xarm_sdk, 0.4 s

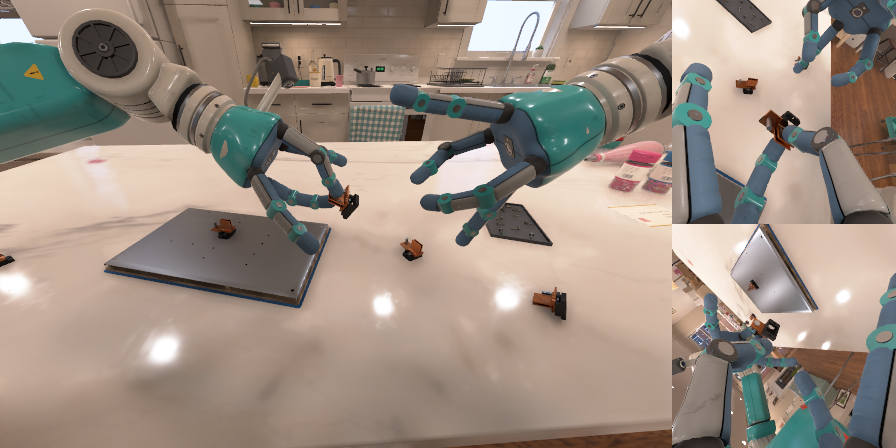R 387 -70 157, 2 84 -54, -99 -4 -10, 32, tips 0 -23 123, 96 0 109, 0 23 123, -94 0 111. L 399 35 139, 0 -84 -54, -20 -53 83, 2, tips 0 8 123, 79 0 120, 0 -8 124, -79 0 120. Base. Camera 166 7 255, 83 7 -56, 8 -100 0
right.set_servo_cartesian([387.2, -69.6, 157.0, -169.2, 56.4, -78.5])
right.set_gripper_position(217)
right.move_thumb(0.0, -22.8, 123.2)
right.move_index(96.0, 0.0, 108.8)
right.move_middle(0.0, 22.9, 123.4)
right.move_ring(-94.0, 0.0, 110.5)
left.set_servo_cartesian([398.9, 34.6, 138.6, 123.1, -9.8, -6.3])
left.set_gripper_position(13)
left.move_thumb(0.0, 7.6, 123.3)
left.move_index(79.2, 0.0, 120.3)
left.move_middle(0.0, -7.6, 123.9)
left.move_ring(-78.9, 0.0, 120.0)
base.move(0.0, 0.0, 0.0)

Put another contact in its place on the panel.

right.set_servo_cartesian([375.0, -150.5, 132.6, -185.0, 37.1, -103.6])
right.set_gripper_position(219)
right.move_index(95.4, 0.0, 109.1)
right.move_middle(0.0, 22.7, 123.4)
right.move_ring(-96.3, 0.0, 108.3)
left.set_servo_cartesian([435.6, 71.4, 123.9, 152.0, -22.1, -34.1])
left.set_gripper_position(0)
left.move_thumb(0.0, 1.3, 119.5)
left.move_index(79.8, 0.0, 119.8)
left.move_middle(0.0, 1.9, 118.3)
left.move_ring(-79.6, 0.0, 120.1)
base.move(-0.2, 0.0, 0.0)
